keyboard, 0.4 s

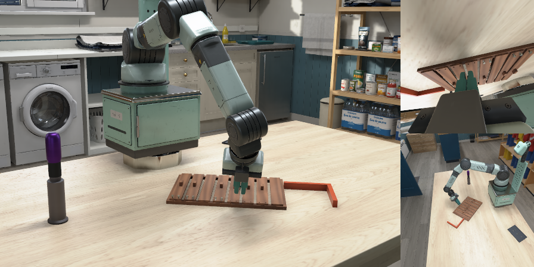R 107 430 1187, 0 84 54, -99 -6 10, 6. Camera 1243, 0 24 97, 100 -1 0

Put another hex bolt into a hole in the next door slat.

> a20 f15 s12 i1 e1 l3 x6
